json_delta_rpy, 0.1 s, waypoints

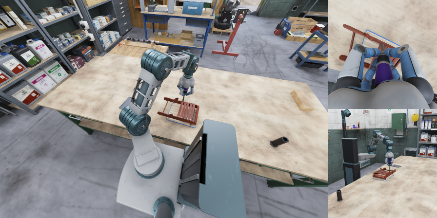R -41 -524 169, -1 -3 -100, -92 39 0, 20, tips 0 -20 155, 20 0 155, 0 20 155, -19 0 154. Base. Head -75 54. Camera -41 93 776, 15 -57 -81, -97 -26 0

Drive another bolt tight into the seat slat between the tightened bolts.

{"arm": {"position": {"x": -0.1, "y": -0.1, "z": -3.2}, "rotation": {"roll": 0.2, "pitch": 0.0, "yaw": 0.0}, "grip": 0.03, "thumb": {"thumb_x": 1.0, "thumb_y": 25.0, "thumb_z": -15.0}, "index": {"index_x": -38.0, "index_y": -10.0, "index_z": -28.0}, "middle": {"middle_x": 3.0, "middle_y": -30.0, "middle_z": -20.9}, "ring": {"ring_x": 34.8, "ring_y": -10.0, "ring_z": -25.9}}, "base": {"forward": -0.3, "left": 0.0, "turn_left": 0.0}, "head": {"pan": 0.4, "tilt": -0.1}}
